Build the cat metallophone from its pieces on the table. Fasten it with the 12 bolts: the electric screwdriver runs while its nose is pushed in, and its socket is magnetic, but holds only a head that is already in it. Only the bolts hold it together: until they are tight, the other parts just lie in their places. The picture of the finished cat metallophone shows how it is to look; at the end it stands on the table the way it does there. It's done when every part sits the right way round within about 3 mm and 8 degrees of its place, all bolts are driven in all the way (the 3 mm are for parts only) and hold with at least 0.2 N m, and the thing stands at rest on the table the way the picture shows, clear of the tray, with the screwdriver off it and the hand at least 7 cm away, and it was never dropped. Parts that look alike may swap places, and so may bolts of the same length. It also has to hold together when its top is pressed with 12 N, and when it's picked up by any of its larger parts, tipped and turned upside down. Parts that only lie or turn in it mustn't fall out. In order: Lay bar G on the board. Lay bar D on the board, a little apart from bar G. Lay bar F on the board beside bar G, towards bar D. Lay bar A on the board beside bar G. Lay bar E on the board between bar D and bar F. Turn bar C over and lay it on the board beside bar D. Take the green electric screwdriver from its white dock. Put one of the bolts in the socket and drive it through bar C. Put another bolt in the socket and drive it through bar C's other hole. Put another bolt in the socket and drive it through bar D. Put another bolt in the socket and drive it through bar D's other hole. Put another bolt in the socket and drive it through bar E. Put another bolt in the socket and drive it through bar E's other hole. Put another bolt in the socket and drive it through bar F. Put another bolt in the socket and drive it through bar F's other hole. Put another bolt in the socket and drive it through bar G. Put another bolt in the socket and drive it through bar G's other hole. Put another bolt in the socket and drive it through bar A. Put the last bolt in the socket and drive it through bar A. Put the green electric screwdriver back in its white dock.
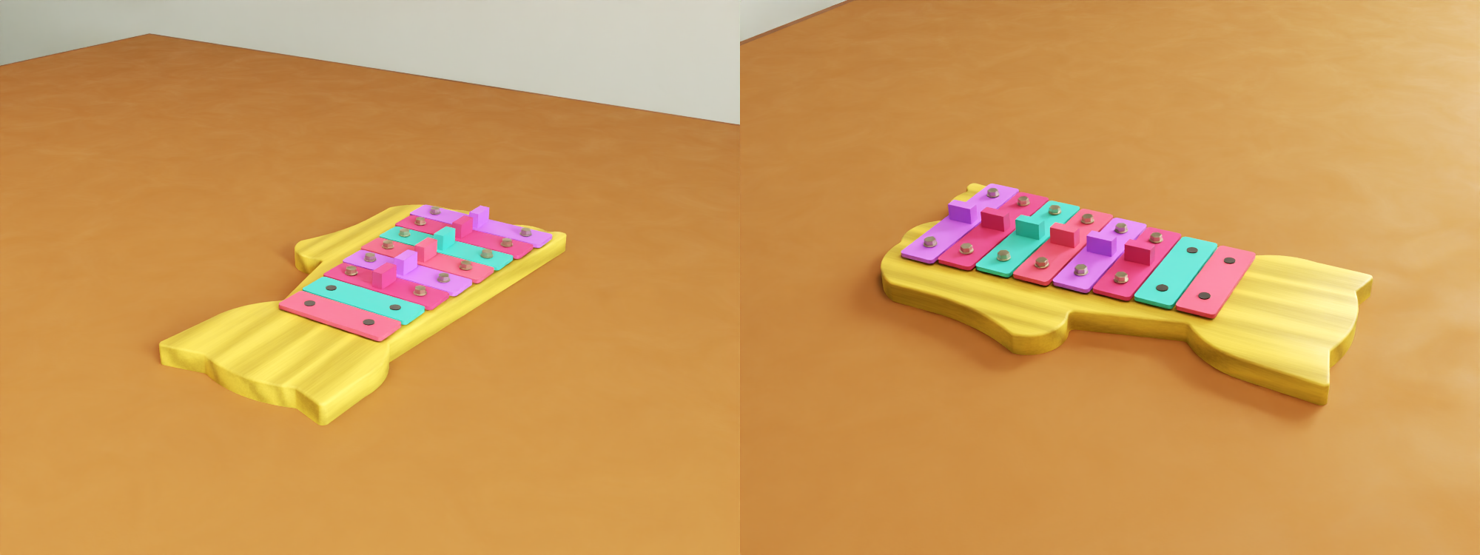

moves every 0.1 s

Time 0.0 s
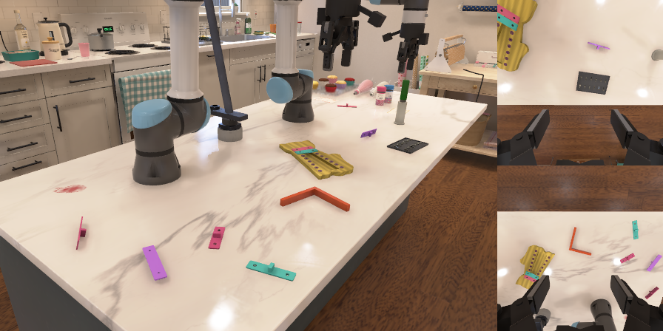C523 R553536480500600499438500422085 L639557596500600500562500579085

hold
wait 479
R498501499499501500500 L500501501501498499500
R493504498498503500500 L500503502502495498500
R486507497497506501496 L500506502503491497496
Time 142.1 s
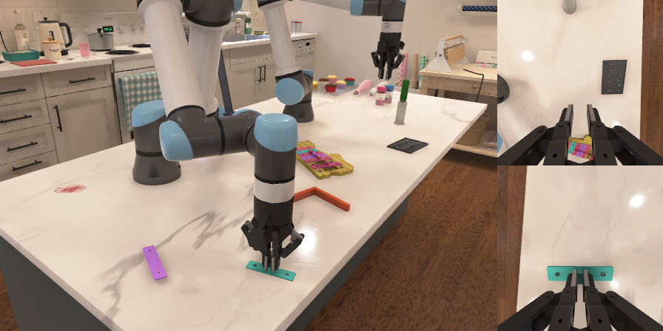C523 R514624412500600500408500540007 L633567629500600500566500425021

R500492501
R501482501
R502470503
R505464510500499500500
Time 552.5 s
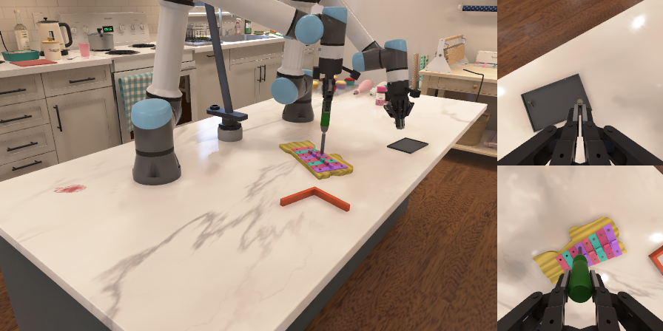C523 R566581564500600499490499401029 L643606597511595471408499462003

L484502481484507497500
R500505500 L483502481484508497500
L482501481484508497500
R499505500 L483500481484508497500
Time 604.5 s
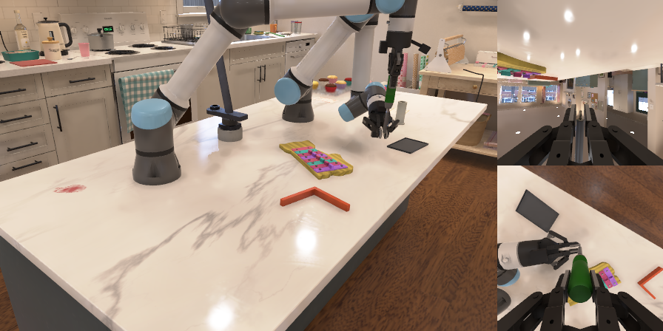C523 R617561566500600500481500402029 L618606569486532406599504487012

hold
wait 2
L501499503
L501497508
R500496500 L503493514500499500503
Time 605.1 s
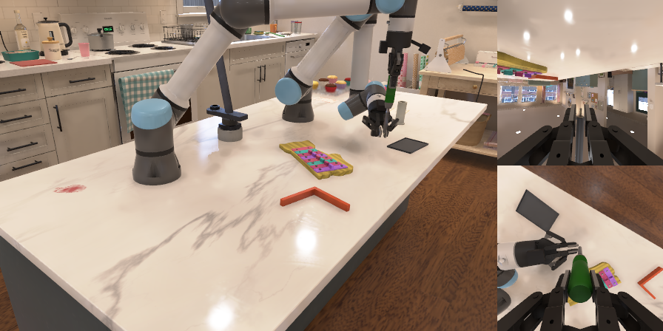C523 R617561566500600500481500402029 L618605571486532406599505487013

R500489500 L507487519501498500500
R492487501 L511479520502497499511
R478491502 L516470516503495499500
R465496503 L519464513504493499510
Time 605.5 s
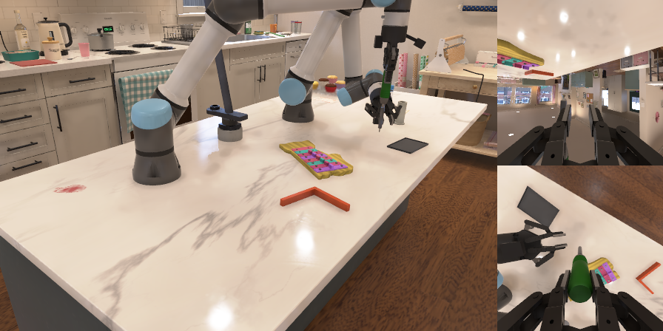C523 R611557566501600500481500402029 L624594579492534406600504493034

R455502504 L520461513504493498500
R451507505 L520461514504493498511
R451509505 L519461513504492499500
R452509504 L517463511504492499506
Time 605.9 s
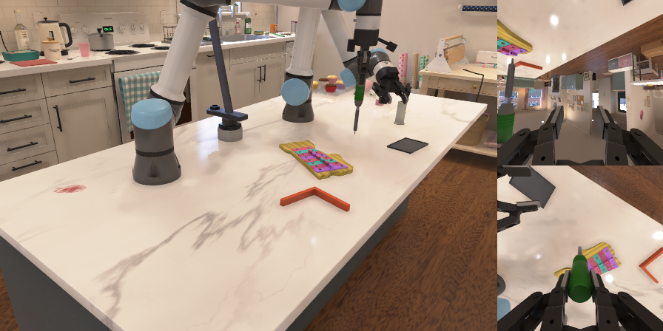C523 R590561568501600500481500402029 L632577585503539408600502504056

R452508505 L515468510504493498500
R453508505 L512476508503495499504
R453507505 L509483505502496499500
R459513504 L505490503
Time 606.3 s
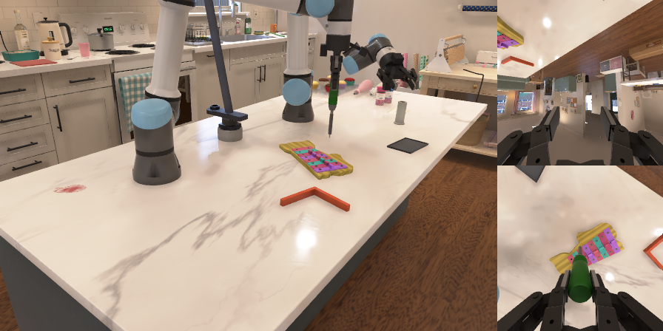C523 R569565570501600500481500402029 L637568588510542410599500511061

R469522503
R481527501
R492522500 L500500500
R498516500
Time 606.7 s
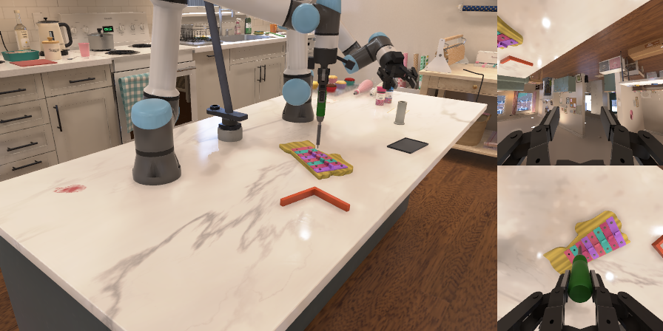C523 R562574570501600500481500402029 L637567588510542410599500511061

R500509500
R500504500
hold
hold
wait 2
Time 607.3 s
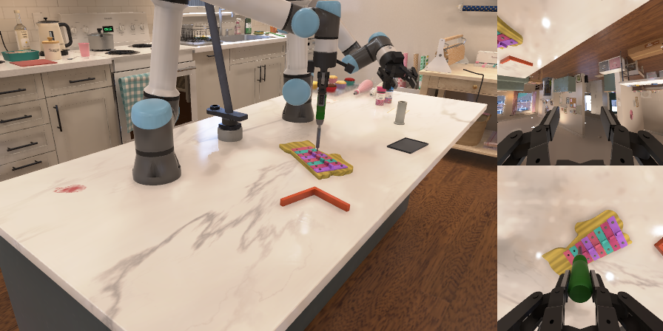C523 R562577570500600500481500402029 L637567588510542410599500511061

hold
hold
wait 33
R501500499
R501501499
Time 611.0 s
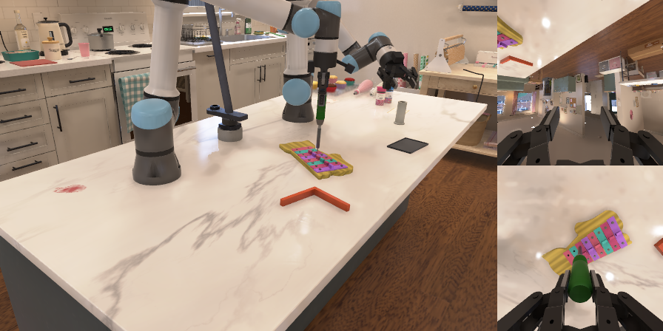C523 R562577570500600500481500402029 L637567588510542410599500511061

R500501500
hold
R500500501
hold
R500501500
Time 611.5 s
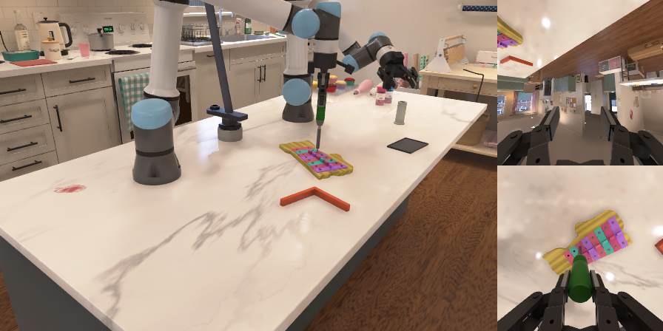C523 R563578570500600500481500402029 L637567588510542410599500511061

hold
hold
R500500500
hold
R500501499
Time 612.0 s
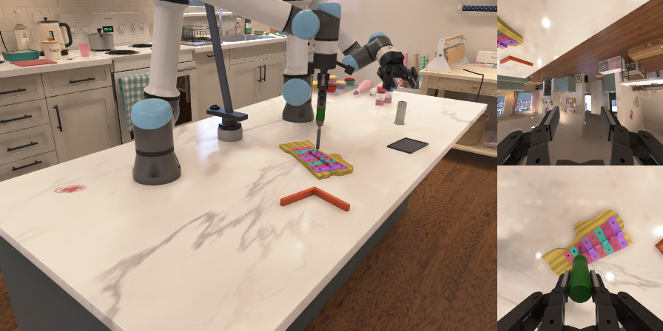C523 R562578570500600500481500402029 L637567588510542410599500511061

R500502499
R500501500
hold
hold
hold
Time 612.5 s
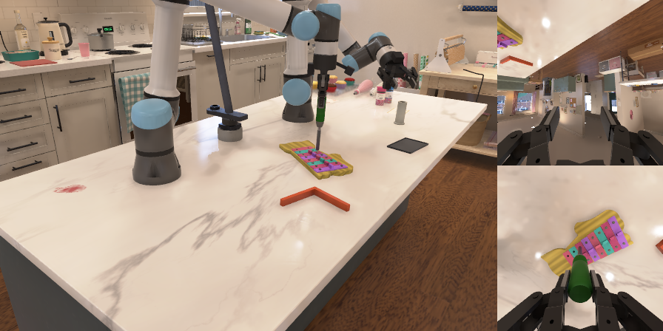C523 R562579570500600500481500402029 L637567588510542410599500511061

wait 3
R500501500
R500502500
R500503500
R500503500
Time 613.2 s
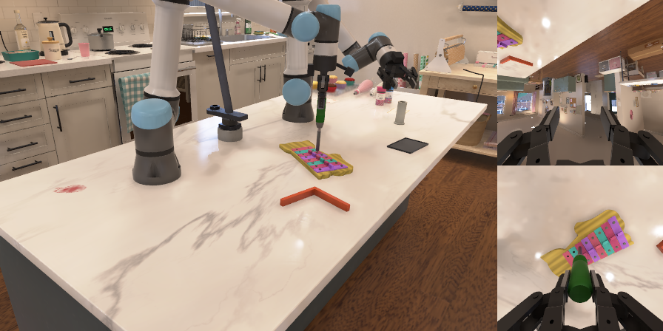C523 R562580570500600500481500402029 L637567588510542410599500511061

R500504500
R500504500
R500505500
R500505500
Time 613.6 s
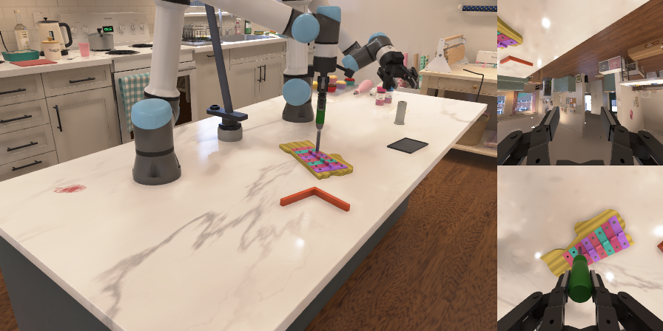C523 R562581570500600500481500402029 L637567588510542410599500511061

R500505500
hold
R499505500
hold
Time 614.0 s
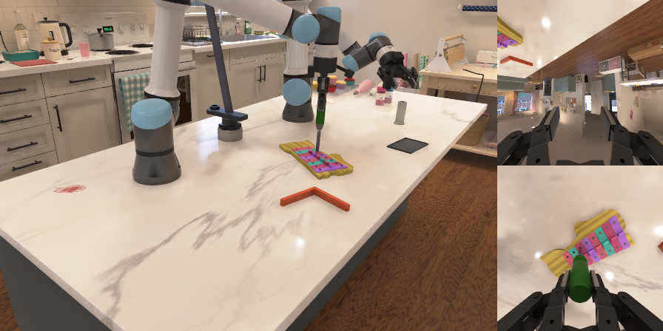C523 R562581570500600500481500402029 L637567588510542410599500511061

hold
hold
R500505500
R500506500
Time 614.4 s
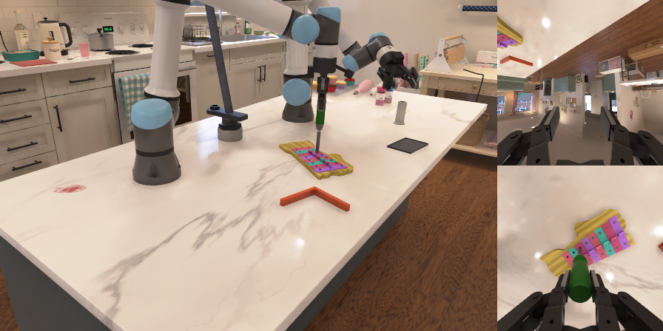C523 R562581570500600500481500402029 L637567588510542410599500511061

hold
hold
R499505501
hold
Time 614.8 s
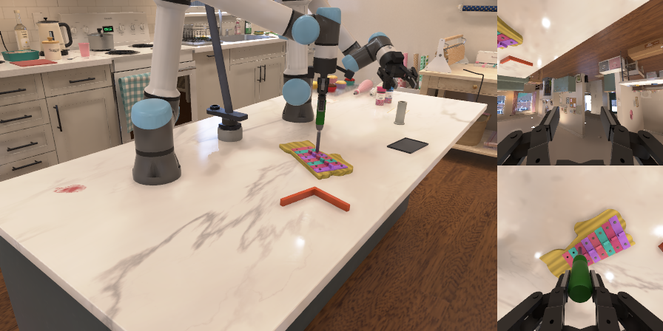C523 R562582570500600500481500402029 L637567588510542410599500511061

R499505500
hold
R500505500
R500505500
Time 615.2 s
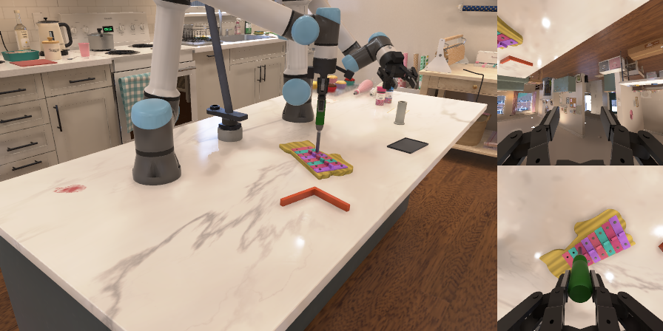C523 R562582570500600500481500402029 L637567588510542410599500511061

hold
hold
hold
hold
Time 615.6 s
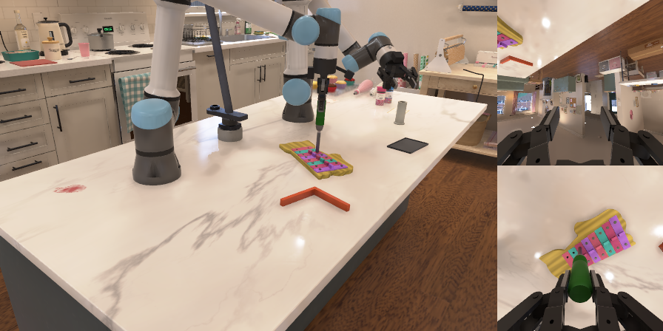C523 R562582570500600500481500402029 L637567588510542410599500511061

hold
hold
hold
hold
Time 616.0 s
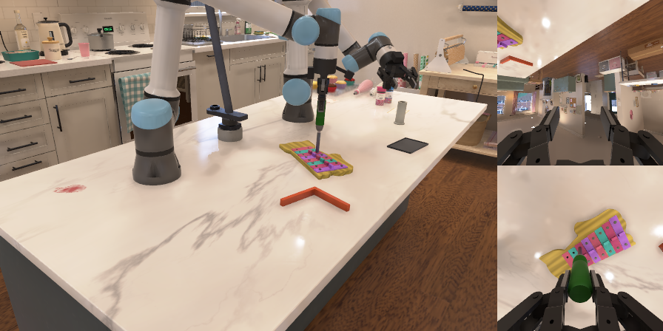C523 R562582570500600500481500402029 L637567588510542410599500511061

hold
hold
hold
hold
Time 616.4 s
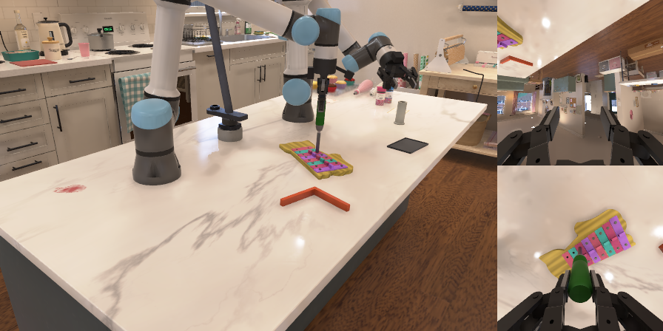C523 R562582570500600500482500402029 L637567588510542410599500511061

hold
hold
hold
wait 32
R500501500
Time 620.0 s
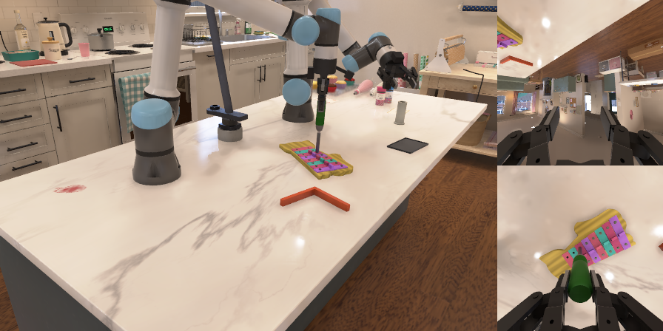C523 R562582570500600500481500402029 L637567588510542410599500511061

R500497500
R499494500
R499491499
R500482500
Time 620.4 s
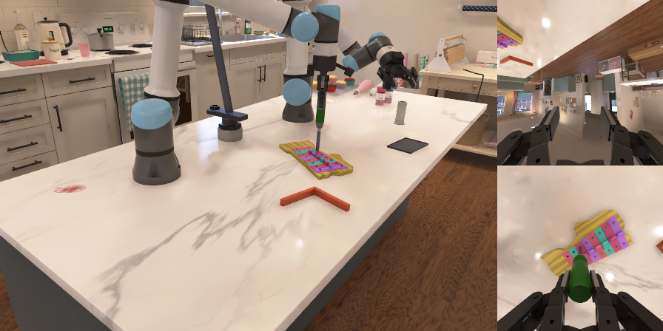C523 R562579570501600500481500402029 L637567588510542410599500511061

R501476500500501500500
R506467498500505500500
R512462496500509500500
R518468494500513501500 L495499497
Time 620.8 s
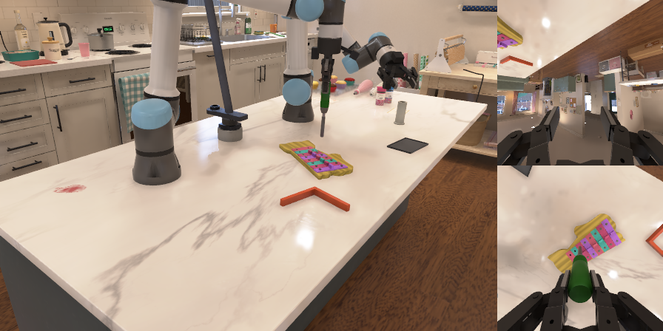C523 R566565569501600500472500404029 L637567588510542410599500511061

R522480493500516501500 L489497494
R524490493500518500500 L480495490
R524495493500518500500 L472493486
R524497493500518500500 L464492482
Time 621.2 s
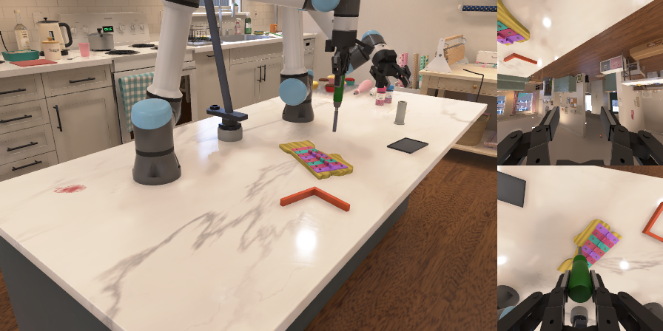C523 R576561566500600500447500415029 L627565583510542410599500512061

R524497493500518499500 L460492480
R523498492500518499500 L460492481
R522499492500518500500 L464493483
R523499493500518500500 L473494487
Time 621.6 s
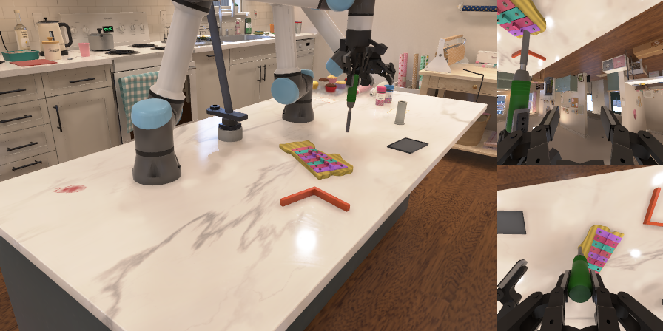C523 R587560563500600500425500433029 L611562575511542410599500512061

R524499494500518500500 L483496492
R524499493500518500500 L492498497
R523499492500518500500
R524499492500518500500 L499500500
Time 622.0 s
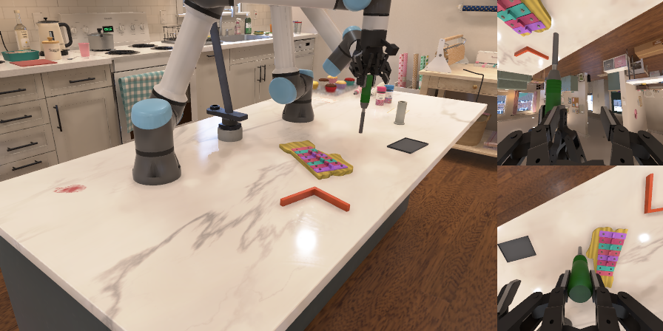C523 R596560560500600500412500453029 L608561573511542410599500512061

R524499493500518499500
R524499493500518499500
R522499492500517500500
R518500494500513500500
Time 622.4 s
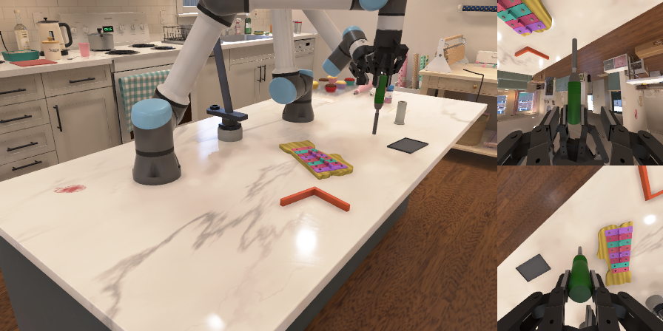C523 R606559557500600500402500479029 L607561573510542410599500511061

R514500496500510500500
R507499498499506500500
hold
R500498500500500499500
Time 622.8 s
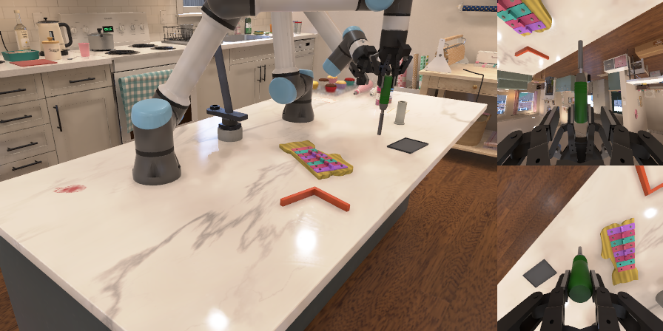C523 R610559556500600499401500489029 L607561573510542410599500511061

R500499500
hold
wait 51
L500500499
L501502496
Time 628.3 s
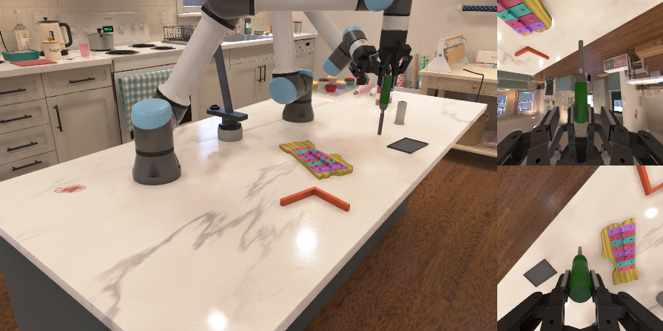C523 R610559556500600499401500489029 L607561573510542410599500511061

L502505491
L502508484
L503510478
L502511475
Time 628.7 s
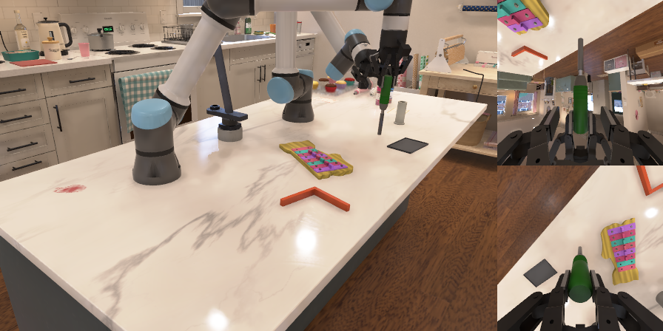C523 R610559556500600499401500489029 L608564567510543410599500511061

L502511475500500500497
L502510478
L501508483499500500494
L502506488
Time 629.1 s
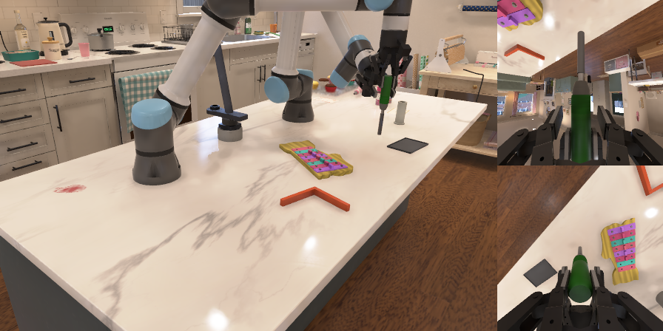C523 R610559556500600499401500489029 L609569557510543410599500511053

L502504492
L502502495
hold
hold
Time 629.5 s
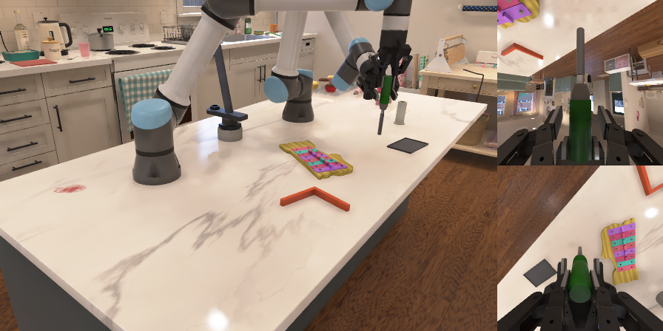C523 R610559556500600499401500489029 L610570554510542410599500511052

L500500501500500500460
L500500501500500500460
L500500500500500500460
L500500500500500500490
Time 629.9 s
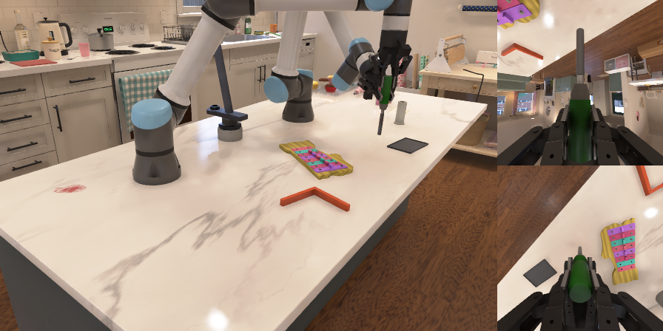C523 R610559556500600499401500489029 L610570555510542410599500511029

L499500500500500500490
L499500500500500500490
hold
L500500499
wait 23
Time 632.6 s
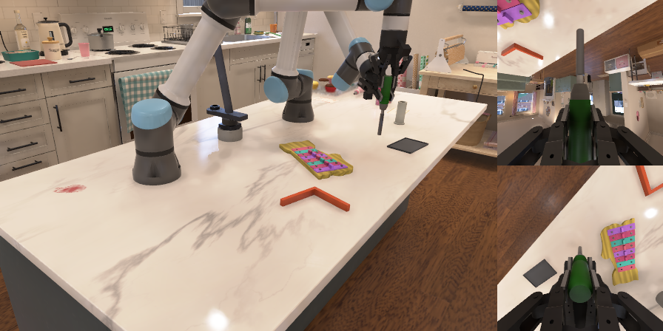C523 R610559556500600499401500489029 L610570555510542410599500511029

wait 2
R500500500501500500529
hold
R500500500500500500500
hold
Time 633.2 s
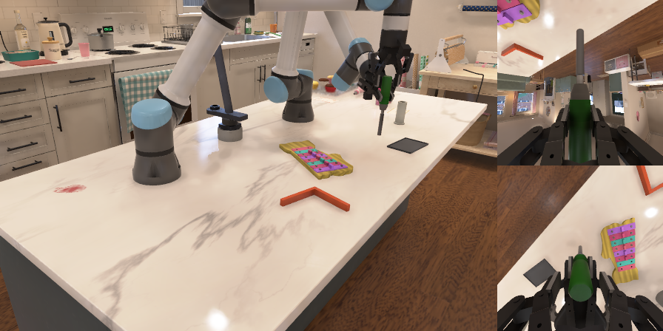C523 R610559556500600499401500489058 L610570554510542410599500511029

hold
hold
R500499500
R500493500
R500486500
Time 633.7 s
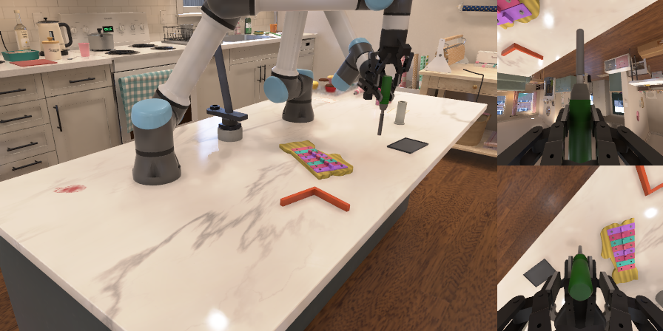C523 R610558556500600499401500489058 L610570554510542410599500511029

R499475500
R498466500
R491463494
R481469486 L500499501
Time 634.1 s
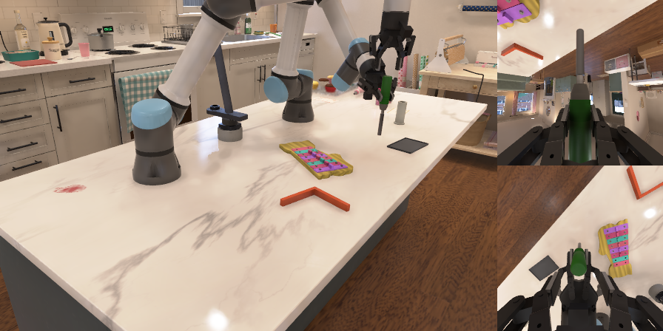C523 R608545555500600499401500489058 L610570554510542410599500511029

R470483477 L503498506
R463501471 L507498512
R462510467 L512498522
R462511467 L516496531
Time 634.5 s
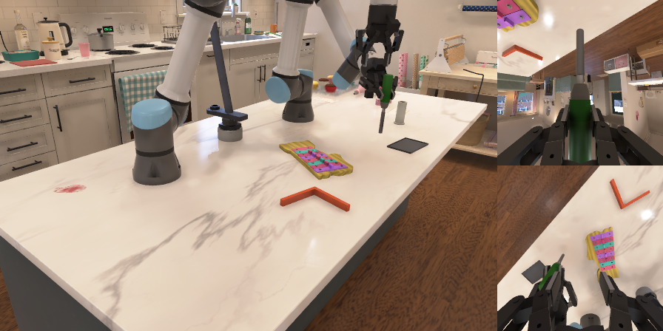C523 R593543543500600499401500489058 L613569560510542410599500512029

R461511468500500500500 L520495538500501500500
R459510469 L524493542501501500500
R460509469 L524493544501501500500
R462509468 L523494544501501500500
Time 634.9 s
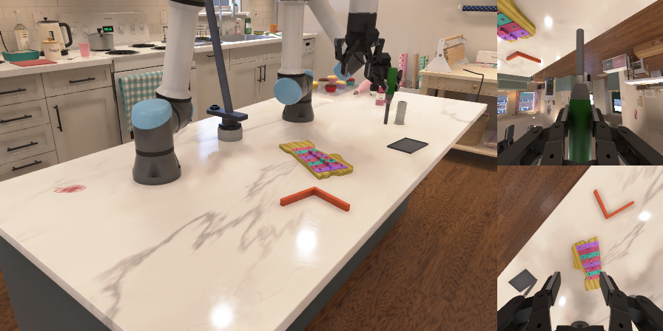C523 R576548529501600500401501489058 L622566578509542410600500510029

R462510468 L523495544
R461510468 L523495544501501500500
R461511468 L523494544
R462511468 L523494544
